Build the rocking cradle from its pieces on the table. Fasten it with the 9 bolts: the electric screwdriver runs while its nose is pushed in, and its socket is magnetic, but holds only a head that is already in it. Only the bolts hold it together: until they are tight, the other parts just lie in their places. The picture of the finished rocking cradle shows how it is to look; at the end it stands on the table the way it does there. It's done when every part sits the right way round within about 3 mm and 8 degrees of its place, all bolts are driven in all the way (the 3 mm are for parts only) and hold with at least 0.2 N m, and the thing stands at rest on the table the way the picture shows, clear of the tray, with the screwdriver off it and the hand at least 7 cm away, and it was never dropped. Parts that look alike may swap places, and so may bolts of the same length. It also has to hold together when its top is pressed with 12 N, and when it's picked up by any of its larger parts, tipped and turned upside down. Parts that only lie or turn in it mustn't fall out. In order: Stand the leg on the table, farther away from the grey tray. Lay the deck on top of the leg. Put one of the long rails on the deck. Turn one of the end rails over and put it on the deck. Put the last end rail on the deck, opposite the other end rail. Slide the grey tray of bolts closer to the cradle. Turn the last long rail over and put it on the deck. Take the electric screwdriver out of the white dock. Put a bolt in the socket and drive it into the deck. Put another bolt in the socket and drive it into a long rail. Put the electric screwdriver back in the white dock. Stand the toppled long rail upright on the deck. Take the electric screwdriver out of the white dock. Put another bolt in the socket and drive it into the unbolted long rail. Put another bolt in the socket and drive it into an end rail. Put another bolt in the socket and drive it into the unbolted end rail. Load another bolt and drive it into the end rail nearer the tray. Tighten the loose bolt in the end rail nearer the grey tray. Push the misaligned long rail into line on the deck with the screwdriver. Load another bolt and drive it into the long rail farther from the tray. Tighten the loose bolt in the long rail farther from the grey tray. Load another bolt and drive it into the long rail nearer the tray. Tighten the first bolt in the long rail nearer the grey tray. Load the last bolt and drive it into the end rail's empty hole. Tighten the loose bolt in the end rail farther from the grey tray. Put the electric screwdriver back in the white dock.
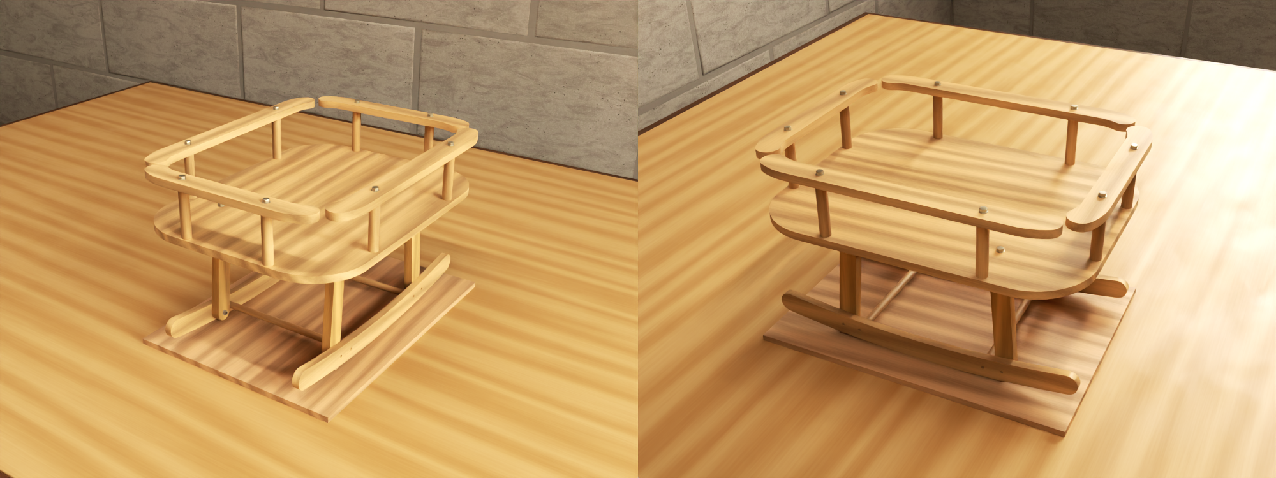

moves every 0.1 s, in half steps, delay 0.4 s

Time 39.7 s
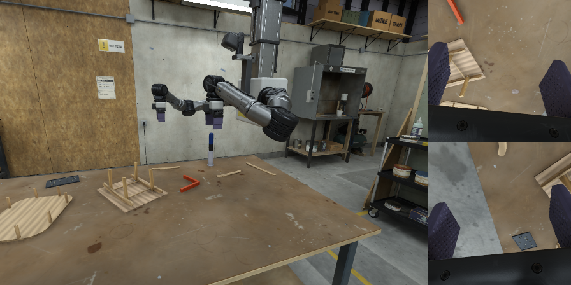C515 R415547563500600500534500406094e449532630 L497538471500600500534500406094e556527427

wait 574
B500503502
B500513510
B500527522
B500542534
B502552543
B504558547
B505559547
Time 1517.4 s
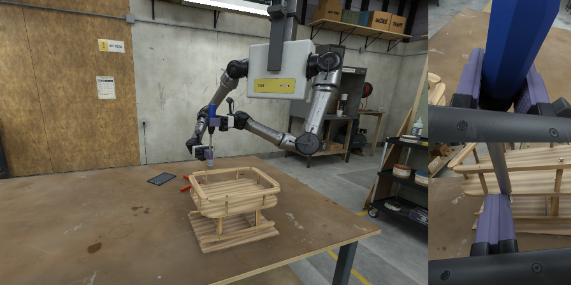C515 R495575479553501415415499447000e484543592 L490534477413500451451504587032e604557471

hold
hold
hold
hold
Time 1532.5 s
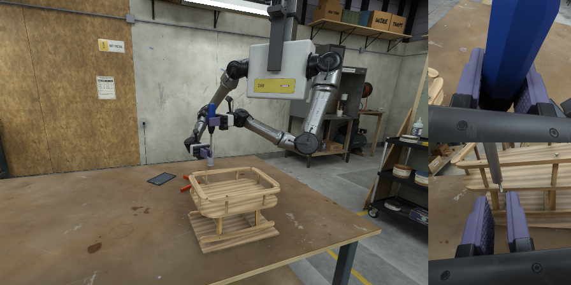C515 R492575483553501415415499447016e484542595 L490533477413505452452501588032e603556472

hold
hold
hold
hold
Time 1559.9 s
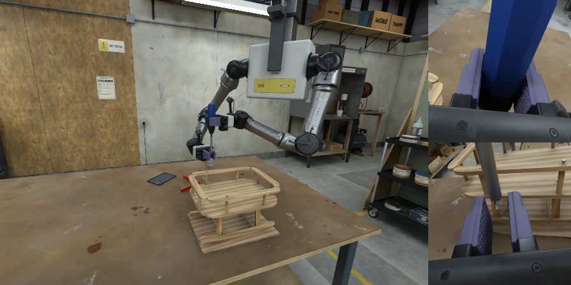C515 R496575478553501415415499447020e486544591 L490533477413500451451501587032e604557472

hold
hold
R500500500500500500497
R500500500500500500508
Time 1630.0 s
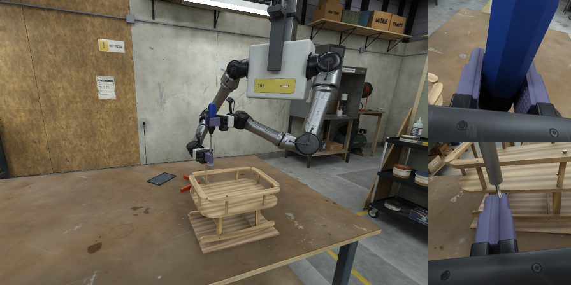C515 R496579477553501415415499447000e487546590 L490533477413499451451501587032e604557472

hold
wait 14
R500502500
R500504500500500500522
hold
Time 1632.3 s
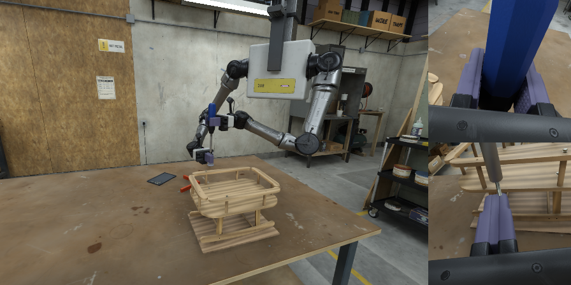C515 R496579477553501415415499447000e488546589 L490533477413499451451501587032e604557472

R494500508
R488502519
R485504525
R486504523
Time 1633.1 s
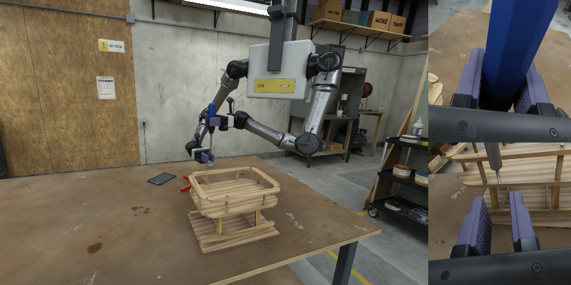C515 R494580481553501415415499447022e487545592 L490533477413499451451501587032e604557472

R548488505494508497500 L583484467
R573482487494508497500e539512513 L584484455500500500500
R585480471494508497500 L580484445
R585478465494508497500 L576484441500500500500
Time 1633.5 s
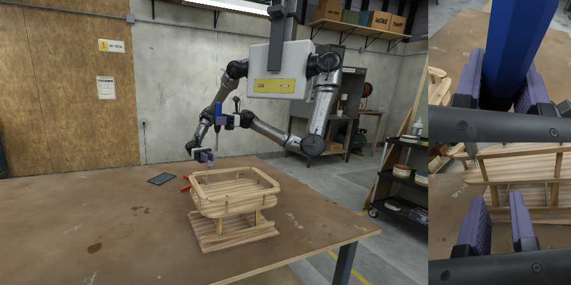C515 R494580484552500415415499448022e488545593 L499532476413499452452501587032e610558471

R583478467494506497500 L575486437
R581478469494506497500 L574490432
R579480465494506497500 L571500429500498500500
R584480461494506497500 L569508431
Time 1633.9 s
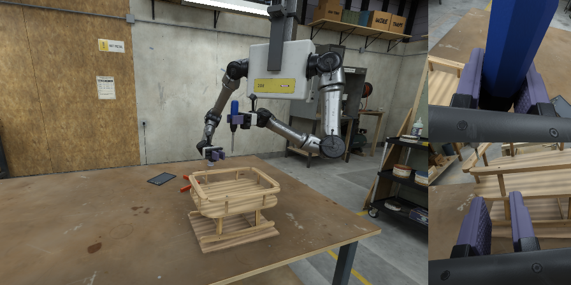C515 R509576480547496412412499453022e496547596 L517529467412500452452501588032e627557462

R586482464496506498500e552522477 L562526440501500499500
R588484468496508498500 L547542454
R586486475494508497500 L527546473
R583488481494508497500 L509542489
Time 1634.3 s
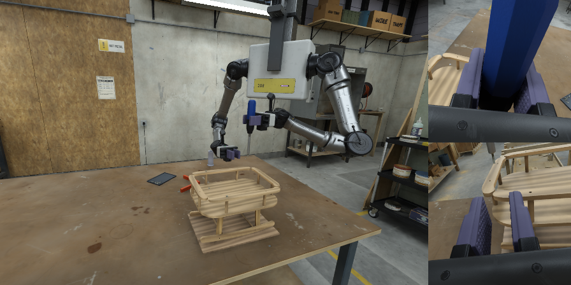C515 R527572473543491410410499457022e508552594 L532528452413500451451500587032e645551452

R565498494496506498500 L502526496
R541510509496506498500
R518512511
R507506505
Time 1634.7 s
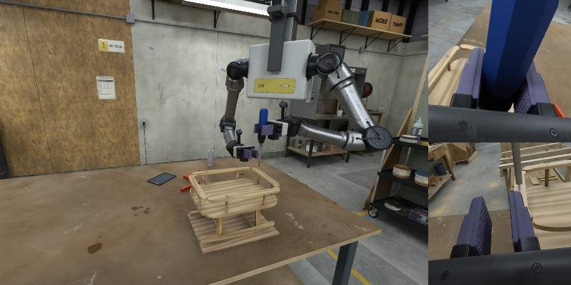C515 R546568467537487408407499463022e522557589 L541536444412501452452500588032e661545449

hold
hold
hold
hold
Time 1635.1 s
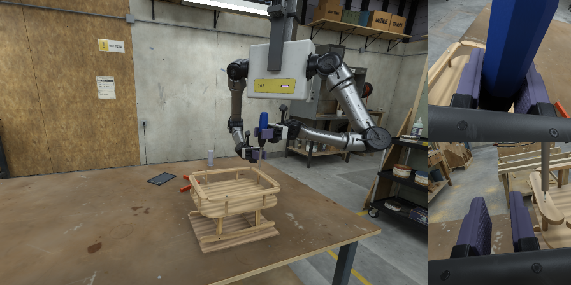C515 R554570467534484407406499466022e536557589 L541539444413501452452500587032e662545451

hold
hold
hold
hold
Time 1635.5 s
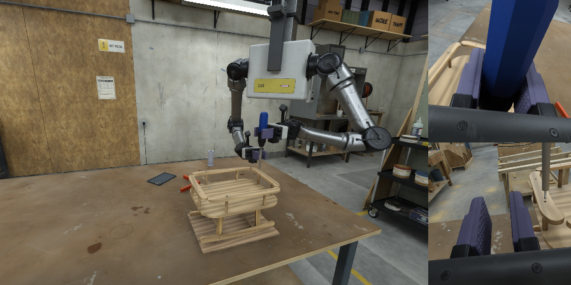C515 R554570467534484407406499466022e536557589 L541539443413501452452500587032e662545451

hold
hold
hold
hold
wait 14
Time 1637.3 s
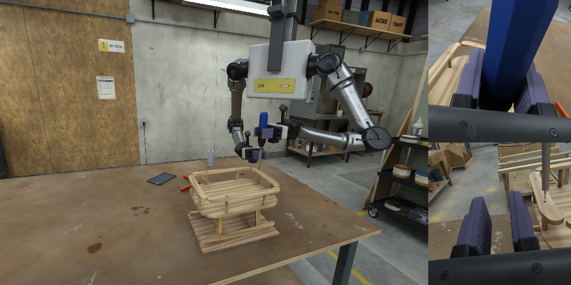C515 R554570467534484407406499466022e535557589 L541539443413501452452500587032e662545451

hold
hold
hold
hold
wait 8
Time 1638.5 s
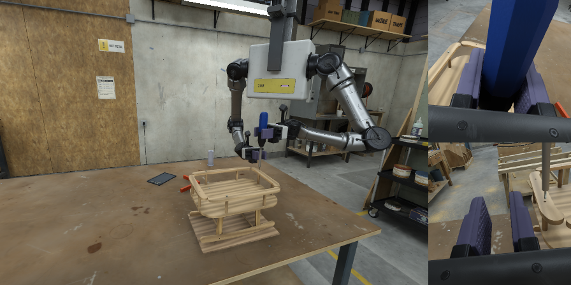C515 R554570467534484407406499466022e535557589 L541539443413501452452500587032e662545451

hold
hold
hold
hold
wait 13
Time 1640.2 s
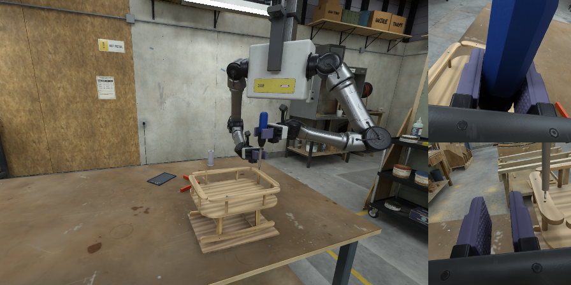C515 R554570467534484407406499466022e535557589 L541539443413501452452500587032e662545451

hold
hold
hold
hold
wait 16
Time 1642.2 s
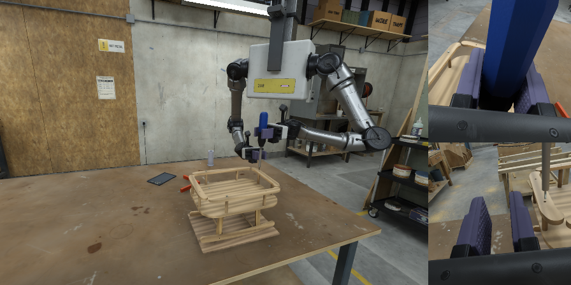C515 R554570467534484407406499466022e535557589 L541539443413501452452500587032e662545451

hold
hold
hold
hold
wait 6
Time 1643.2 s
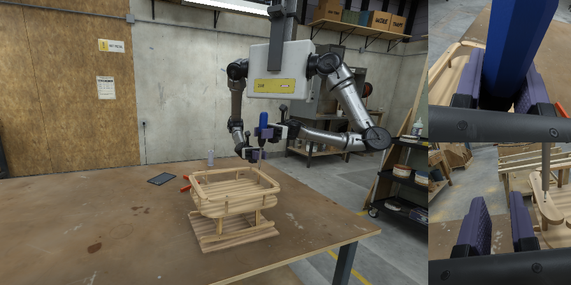C515 R554570467534484407406499466022e535557589 L541539443413501452452500587032e662545451

hold
hold
hold
hold
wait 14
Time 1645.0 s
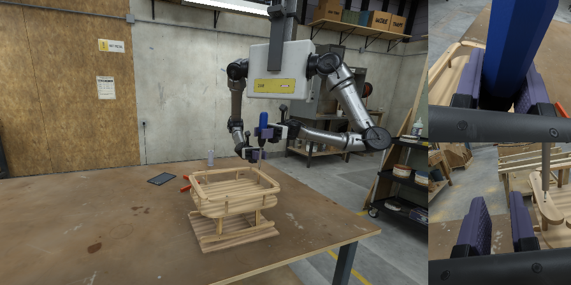C515 R554570467534484407406499466022e535557589 L541539443413501452452500587032e662545451

hold
hold
hold
hold
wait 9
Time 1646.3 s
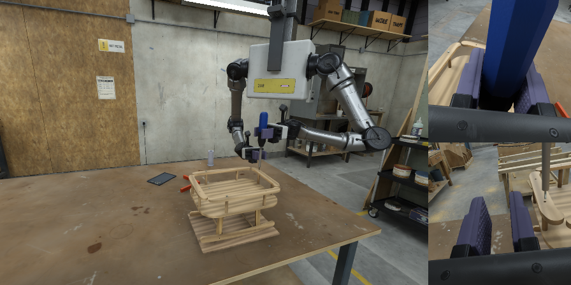C515 R554570467534484407406499466022e535557589 L541539443413501452452500587032e662545451

hold
hold
hold
hold
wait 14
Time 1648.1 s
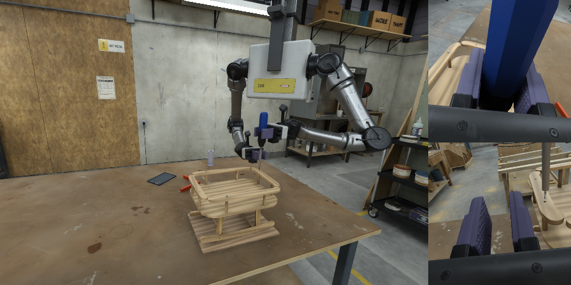C515 R554570467534484407406499466022e535557589 L541539443413501452452500587032e662545451

hold
hold
hold
hold
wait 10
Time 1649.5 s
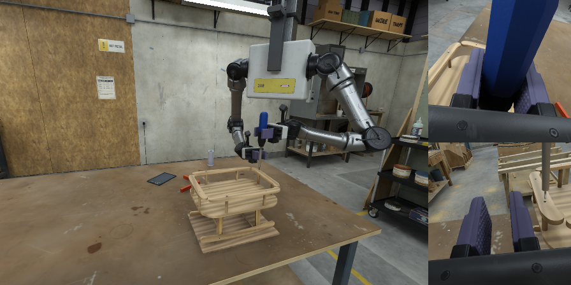C515 R554570467534484407406499466022e535557589 L541539443413501452452500587032e662545451

hold
hold
hold
hold
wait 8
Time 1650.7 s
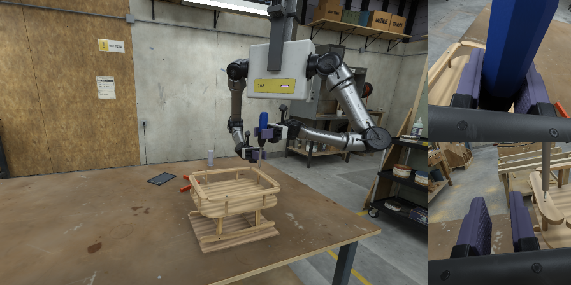C515 R554570467534484407406499466022e535557589 L541539443413501452452500587032e662545451

hold
hold
hold
hold
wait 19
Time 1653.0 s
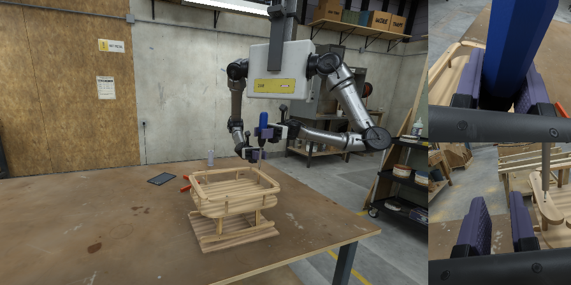C515 R554570467534484407406499466022e535557589 L541539443413501452452500587032e662545451

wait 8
L500500500
L500502500
L500502500
hold
L500500500
hold
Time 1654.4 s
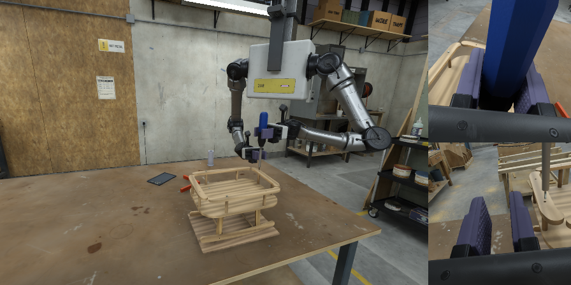C515 R554570467534484407406499466022e535557589 L541539443413501452452500587032e662545451

hold
hold
hold
hold
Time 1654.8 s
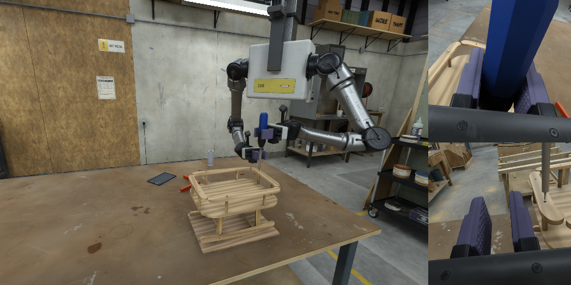C515 R554570467534484407406499466022e535557589 L541539443413501452452500587032e662546451

hold
hold
hold
hold
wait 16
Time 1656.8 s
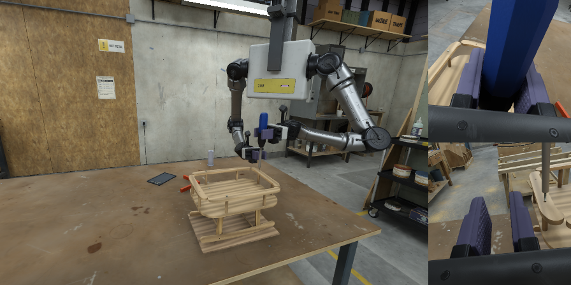C515 R554570467534484407406499466022e535557589 L541539443413501452452500587032e662546451

hold
hold
hold
hold
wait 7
